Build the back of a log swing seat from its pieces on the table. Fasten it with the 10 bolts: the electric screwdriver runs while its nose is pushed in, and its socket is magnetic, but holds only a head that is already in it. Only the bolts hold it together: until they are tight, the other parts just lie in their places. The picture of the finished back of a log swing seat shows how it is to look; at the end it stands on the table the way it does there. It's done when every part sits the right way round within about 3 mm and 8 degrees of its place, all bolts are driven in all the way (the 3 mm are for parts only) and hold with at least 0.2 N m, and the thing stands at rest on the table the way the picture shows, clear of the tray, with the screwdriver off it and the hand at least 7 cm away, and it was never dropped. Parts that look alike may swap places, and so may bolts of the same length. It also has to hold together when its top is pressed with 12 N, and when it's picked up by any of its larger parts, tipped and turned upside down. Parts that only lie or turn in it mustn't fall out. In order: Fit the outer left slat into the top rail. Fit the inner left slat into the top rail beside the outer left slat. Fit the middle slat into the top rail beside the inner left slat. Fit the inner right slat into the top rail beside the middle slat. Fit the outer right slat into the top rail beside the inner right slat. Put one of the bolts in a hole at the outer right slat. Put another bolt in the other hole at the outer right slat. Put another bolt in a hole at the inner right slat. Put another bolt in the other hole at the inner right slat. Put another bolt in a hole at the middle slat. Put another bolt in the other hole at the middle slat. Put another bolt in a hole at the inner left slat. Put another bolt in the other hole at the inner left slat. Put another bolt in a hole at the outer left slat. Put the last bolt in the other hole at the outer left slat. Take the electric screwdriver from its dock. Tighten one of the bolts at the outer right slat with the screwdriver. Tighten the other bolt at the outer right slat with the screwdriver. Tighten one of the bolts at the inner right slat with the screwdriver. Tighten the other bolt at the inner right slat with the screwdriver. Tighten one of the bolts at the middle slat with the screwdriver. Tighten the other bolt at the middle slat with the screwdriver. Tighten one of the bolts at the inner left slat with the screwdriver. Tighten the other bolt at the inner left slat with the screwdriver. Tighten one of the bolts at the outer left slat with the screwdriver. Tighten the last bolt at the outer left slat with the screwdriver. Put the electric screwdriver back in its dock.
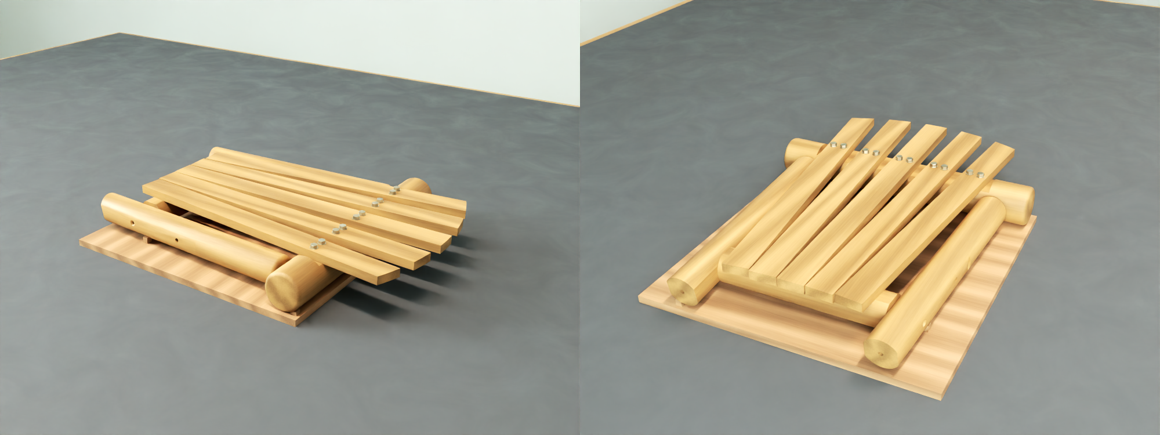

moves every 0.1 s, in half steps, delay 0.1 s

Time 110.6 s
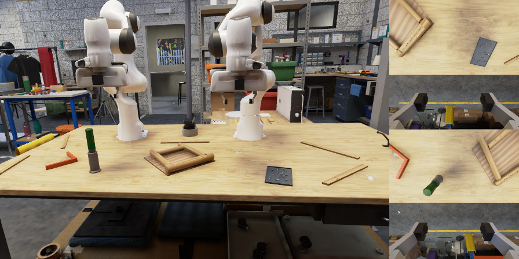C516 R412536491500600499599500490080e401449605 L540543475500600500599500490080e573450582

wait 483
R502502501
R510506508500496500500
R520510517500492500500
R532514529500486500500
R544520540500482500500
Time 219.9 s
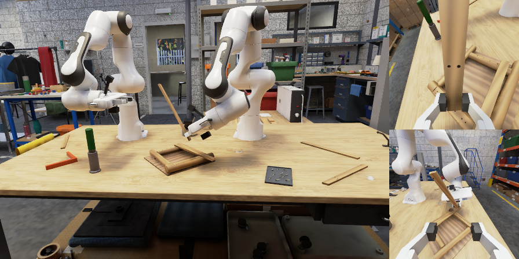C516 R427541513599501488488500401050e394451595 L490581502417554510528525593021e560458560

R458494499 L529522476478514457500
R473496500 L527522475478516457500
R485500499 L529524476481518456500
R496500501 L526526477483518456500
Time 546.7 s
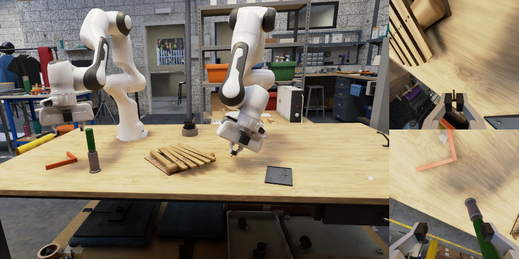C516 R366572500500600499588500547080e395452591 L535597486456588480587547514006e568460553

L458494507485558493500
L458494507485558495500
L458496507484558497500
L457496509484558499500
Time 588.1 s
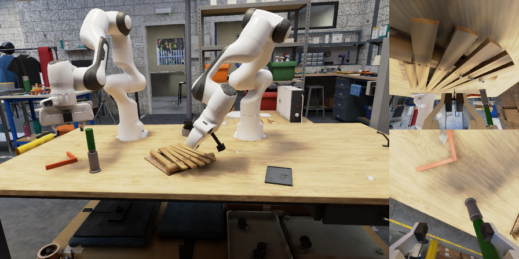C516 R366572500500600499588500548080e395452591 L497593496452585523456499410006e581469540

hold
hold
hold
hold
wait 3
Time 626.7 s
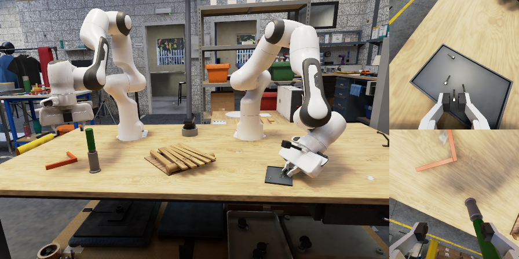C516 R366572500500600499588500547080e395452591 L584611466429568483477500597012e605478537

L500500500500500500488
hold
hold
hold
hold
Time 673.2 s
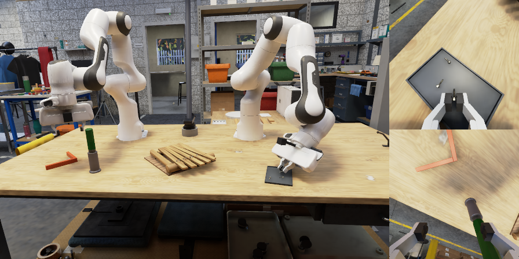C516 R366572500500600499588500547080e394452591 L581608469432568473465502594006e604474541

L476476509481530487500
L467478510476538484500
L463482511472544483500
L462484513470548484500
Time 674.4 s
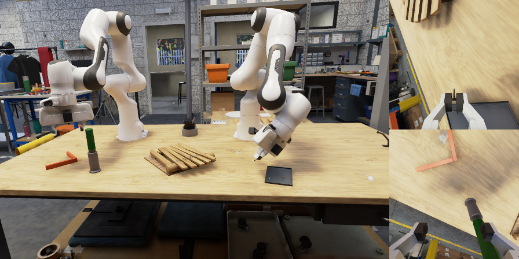C516 R366572500500600499588500547080e394452591 L558599478438578492559554560006e593465548

L457494516471552493500
L459494516472552495500
L460494514472552495500
L459496516474554496500
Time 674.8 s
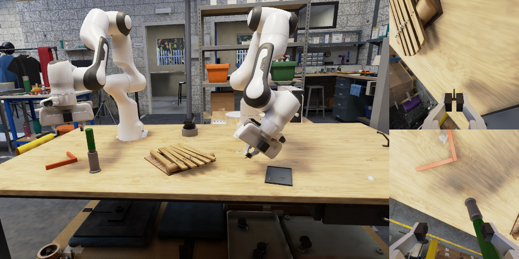C516 R366572500500600499588500547080e395452591 L549598481440580499579559519006e589463549

L456494517474554496500
L456496517473554498500
L455496515475556500500
L456496517476556503500
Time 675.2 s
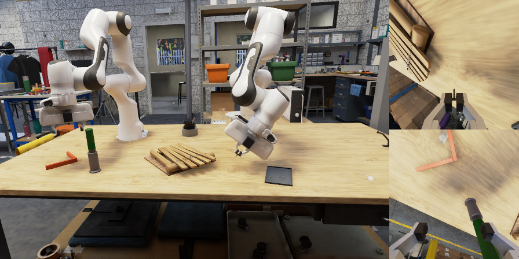C516 R366572500500600499588500547080e395452591 L540597485444582506579556474006e587463549

L456494517476554503500
L458496518476554503500
L459496516475556505500
L459496516477556507500
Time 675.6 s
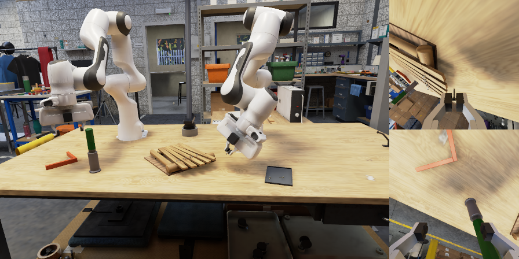C516 R366572500500600499588500547080e395452591 L531596489447583514558548434006e585463548

L456496517477554507500
L456496517479554508500
L459496516478556510500e504508489
L460496514479556512500
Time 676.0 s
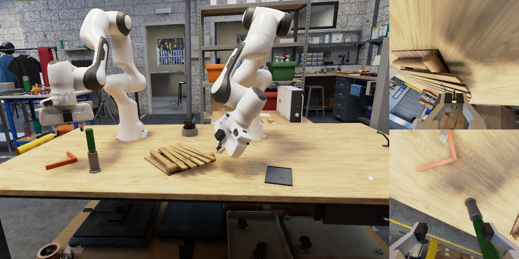C516 R366572500500600499588500547080e395452591 L521595492450584521521536409006e584464547

L459496516479556512500
L459498516479556512500
L459498516481554515500
L459496516482552515500
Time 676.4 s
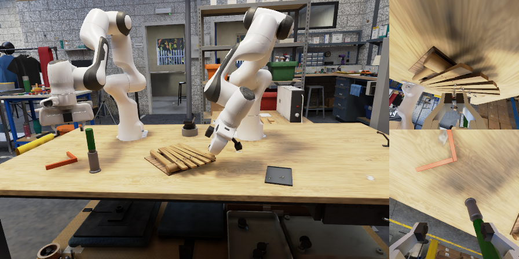C516 R366572500500600499588500547080e395452591 L512594496453584529477520405006e584466544

L464494514485546514500
L468496513487538513500
L479498508491528510500
L485498506494520506500
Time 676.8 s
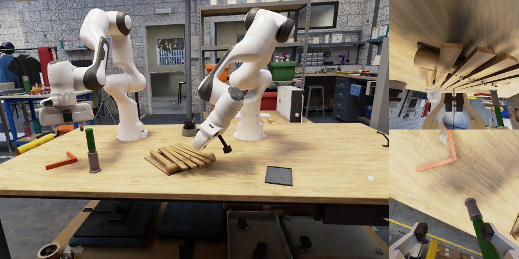C516 R366572500500600499588500548080e395452591 L505593499456583535444505418006e584468541

L491498503497512503500
hold
L500500500
hold
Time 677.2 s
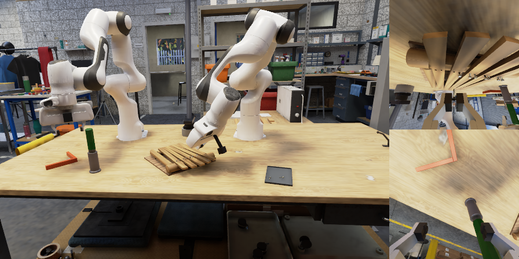C516 R366572500500600499588500547080e395452591 L502593500457582537435501424006e584469540

hold
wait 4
L500500500498502499500
hold
L500500500500500500500
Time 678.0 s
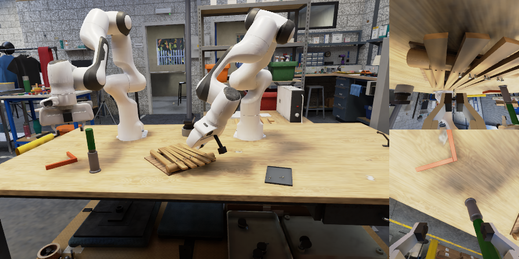C516 R366572500500600499588500547080e394452591 L503593500457583537435500424006e584469540

hold
hold
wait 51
L500502500
L500508500
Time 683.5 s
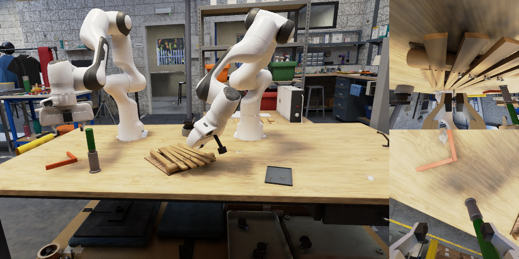C516 R366572500500600499588500547080e395452591 L503593500457583537435500424006e584469540

L499516502
L499524502
L500528500
L500524500
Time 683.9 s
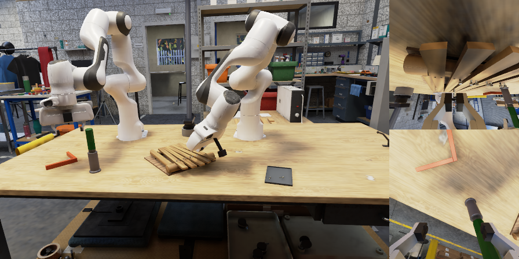C516 R366572500500600499588500547080e394452591 L502597500457582537435501424006e584471538

L500516500
L498510499
L500508500
L500506500
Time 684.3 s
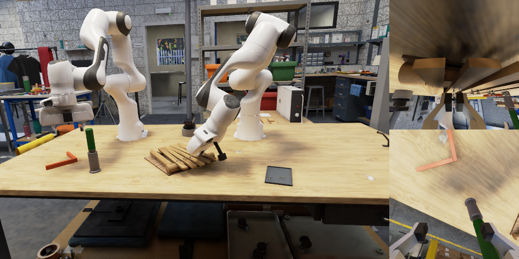C516 R366572500500600499588500547080e394452591 L502601500457583537435501424006e584474535

L500502500
hold
hold
L500500500
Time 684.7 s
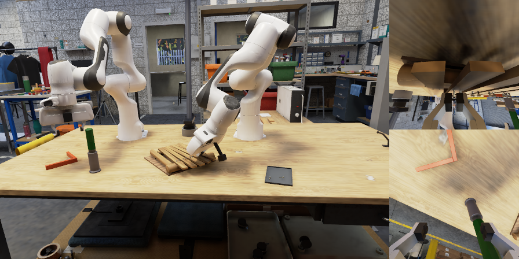C516 R366572500500600499588500547080e394452591 L502601500457583537435500424006e584474535

hold
hold
hold
hold
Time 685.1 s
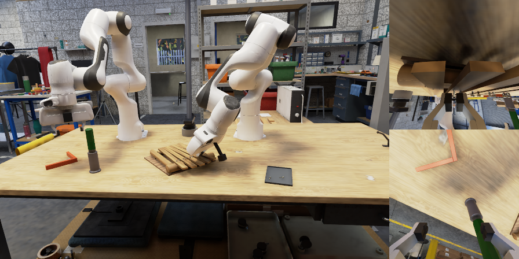C516 R366572500500600499588500547080e394452591 L502601500457583537435500424006e584474535

hold
hold
hold
hold
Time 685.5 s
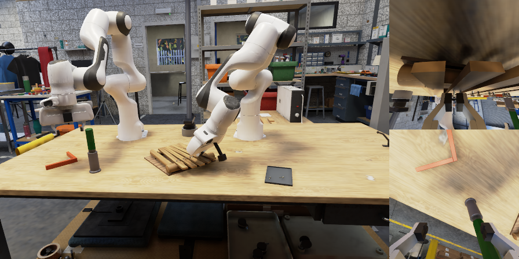C516 R366572500500600499588500547080e394452591 L502601500457583537435500424006e584474535

hold
hold
hold
hold
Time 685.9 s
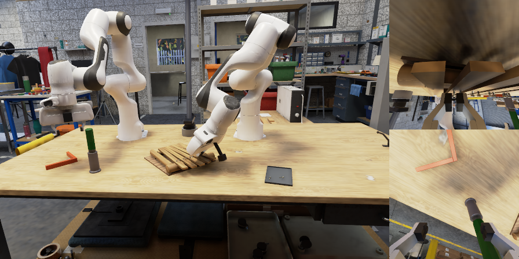C516 R366572500500600499588500547080e394452591 L502601500457583537435500424006e584474535

hold
hold
hold
hold
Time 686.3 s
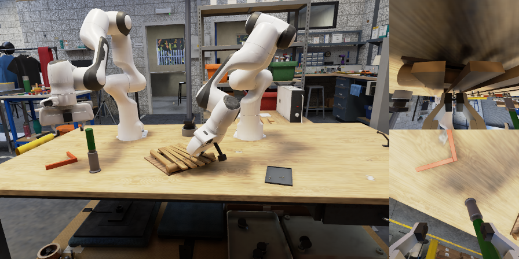C516 R366572500500600499588500547080e394452591 L502601500457583537435500424006e584474535

hold
L500500500500500500514
L500500500500500500506
hold
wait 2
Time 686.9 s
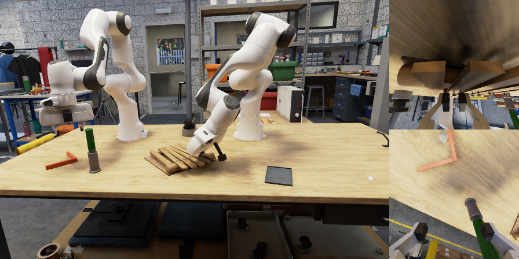C516 R366572500500600499588500547080e394452591 L502601500457583537435500424012e584474535

hold
hold
hold
hold
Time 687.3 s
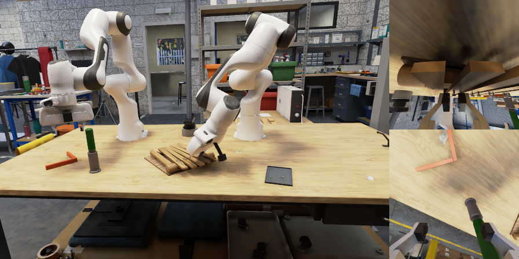C516 R366572500500600499588500547080e394452591 L502601500457583537435500424012e584474535

hold
hold
hold
hold
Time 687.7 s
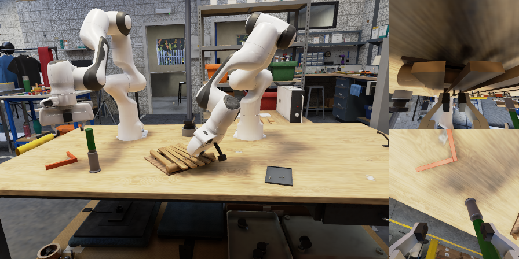C516 R366572500500600499588500547080e394452591 L502601500457583537435500424012e584474535

hold
hold
hold
hold
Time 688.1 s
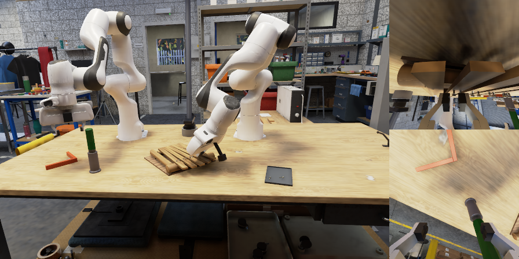C516 R366572500500600499588500547080e394452591 L502601500457583537435500424012e584474535

hold
hold
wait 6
L500496500
L501490498
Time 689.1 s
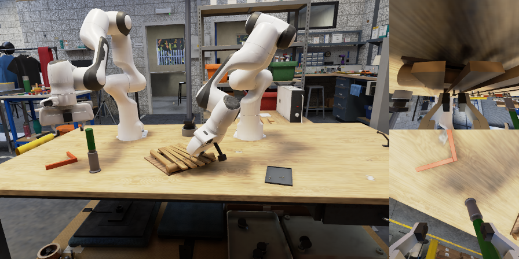C516 R366572500500600499588500547080e394452591 L502601500457583537435501424012e584474535

L503484497503496499500
L508482496505490497500
L518482491508482494500
L526484485513474492500
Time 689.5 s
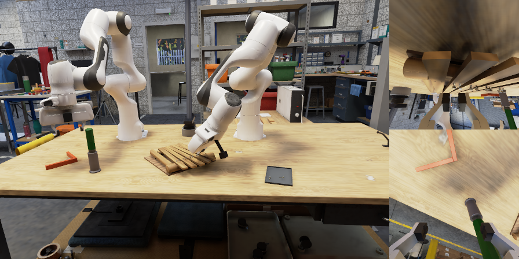C516 R366572500500600499588500547080e395452591 L504598499457582537439503421012e584472537

L535490482518462489500
L542496480521454486500
L547500478526450485500
L546502475528446484500
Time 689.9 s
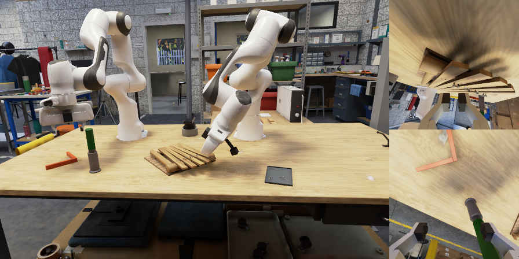C516 R366572500500600499588500547080e394452591 L512596495454581535467520408012e585469540

L548504476528446484500
L547502478528446484500
L550502476528446484500
L550502476530448485500
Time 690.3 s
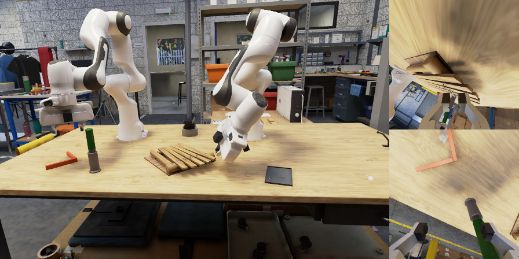C516 R366572500500600499588500547080e394452591 L522596490449580532510542410012e587468542

L550504476532448487500
L550504476532448487500
L550504476532448485500
L548502476532448485500
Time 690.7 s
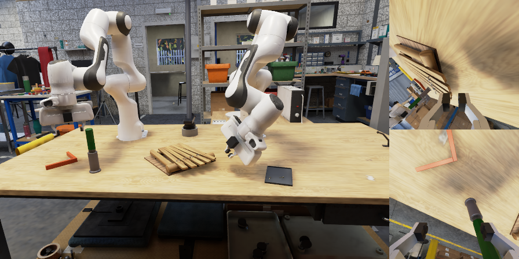C516 R366572500500600499588500547080e394452591 L533597485445578530547559434012e588468542

L548502474532450487500
L548504476533450488500
L548506476535448488500
L548506474535450488500
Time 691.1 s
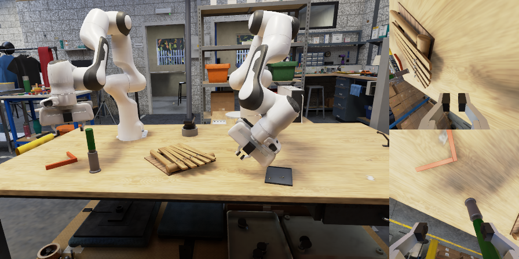C516 R366572500500600499588500547080e394452591 L543598479442576527572564474012e590469542

L550506474535450488500
L550506476535450488500
L550508476537450491500
L551508479539450491500
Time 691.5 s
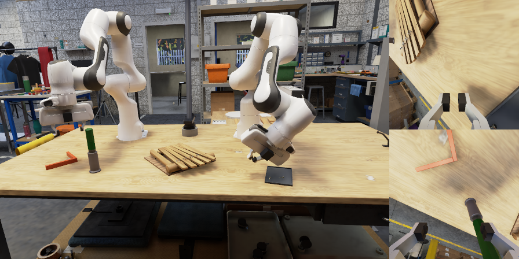C516 R366572500500600499588500547080e394452591 L554599474438575525578558522012e592471540

L550508476539452491500
L548506474539452491500
L548508474539452491500
L548510474539452491500
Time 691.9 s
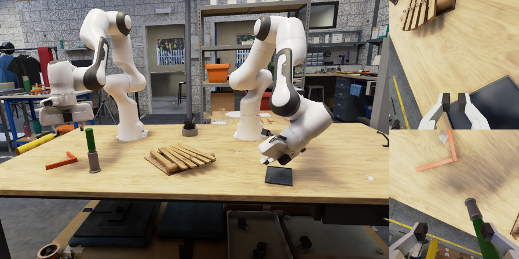C516 R366572500500600499588500547080e394452591 L565601469434572522565540564012e594474537

L547512473540454492500
L543514476540456494500
L538512481533462496500
L532510485527470496500
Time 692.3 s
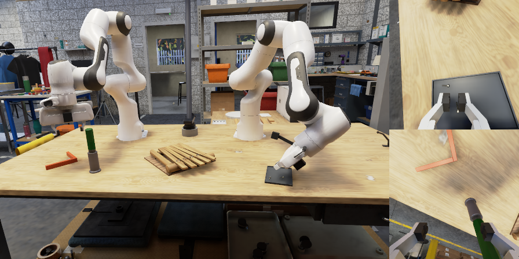C516 R366572500500600499588500548080e394452591 L575603463431569520539513591012e597479534

L525508489518478495500
L515504492511486497500
L508502496506494500500
L503502499502498501500
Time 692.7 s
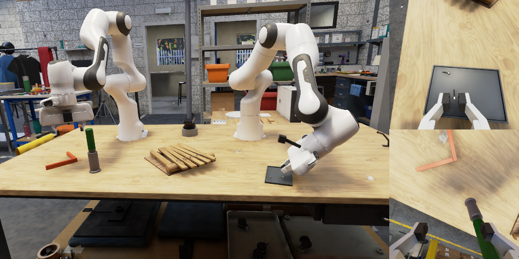C516 R366572500500600499588500547080e394452591 L579605461429568519526500597012e598482532

hold
hold
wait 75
L500506500
L500514500500498500500
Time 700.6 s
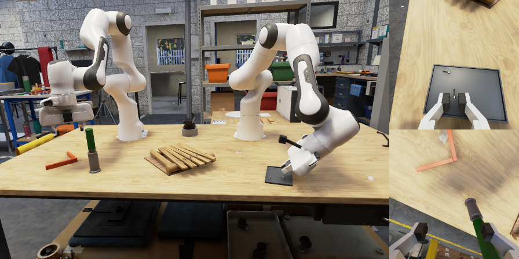C516 R366572500500600499588500547080e394452591 L579605461429568519525500597012e598482532

L500522500
L500524500500496500500
L500522500
L500516500
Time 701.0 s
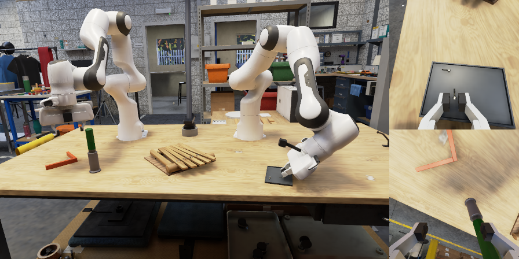C516 R366572500500600499588500547080e394452591 L579609461429568518524500597012e599484530

hold
L500504500
hold
L500502500500500500488
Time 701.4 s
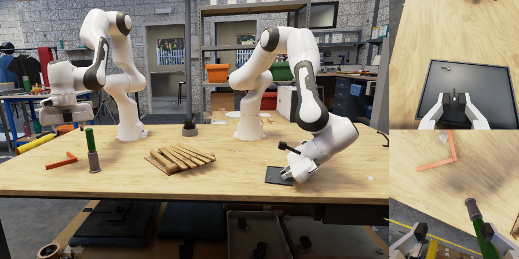C516 R366572500500600499588500547080e394452591 L579611461429568517523500597012e599486529

hold
hold
hold
hold
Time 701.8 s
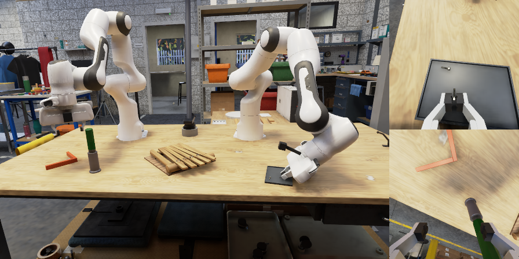C516 R366572500500600499588500547080e394452591 L579611461429568517523500597006e599486529

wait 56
L497496501
L497492501
L496484501498504499500
L492478504494508500500
L487472506487516502500
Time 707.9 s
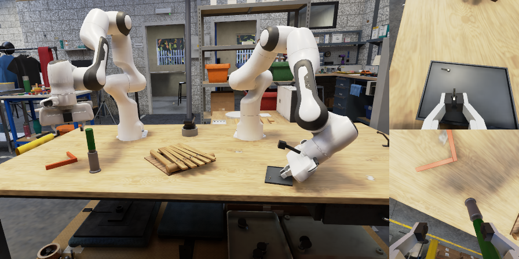C516 R366572500500600499588500547080e394452591 L579609462429568518524500597006e599484530

L482470511480522504500
L472470516472532503500
L464476520467538504500
L457482522463544505500
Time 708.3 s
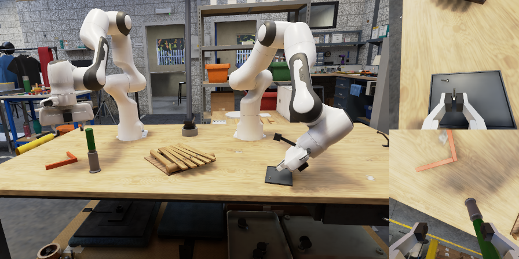C516 R366572500500600499588500547080e394452591 L575603464431569519540516590006e597479534

L456488526460546506500
L452488526460548508500
L452488526461548509500
L454490525462550507500
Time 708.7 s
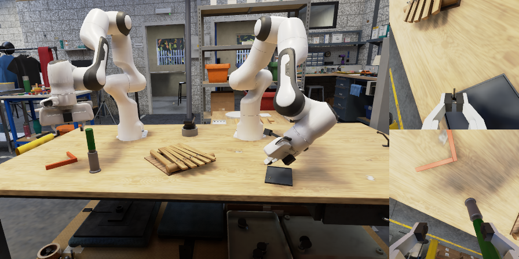C516 R366572500500600499588500547080e395452591 L565600469434572521565542563006e594474537

L455492528462550507500
L455492528463548509500
L457490528463548509500
L457492528463550509500
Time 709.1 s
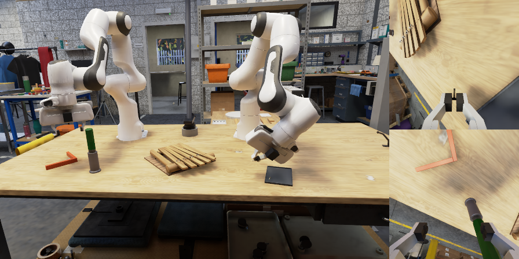C516 R366572500500600499588500547080e395452591 L555598475438575524578559520006e591470541

L455494528465552510500
L455494528467552512500
L455494528467552512500
L455496528467552512500
